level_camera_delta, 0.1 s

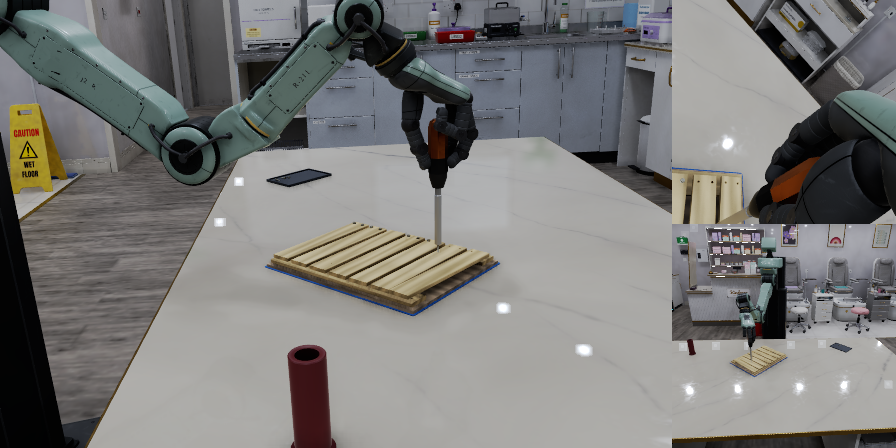R 151 245 1049, 3 100 -4, 96 -1 28, 19, tips 20 36 148, 32 73 149, 9 76 150, -14 52 67. Base. Camera 445, -2 32 95, 100 5 0

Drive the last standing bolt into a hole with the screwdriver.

R517500534500500500485t504538484i495479492m498481491 B500500500
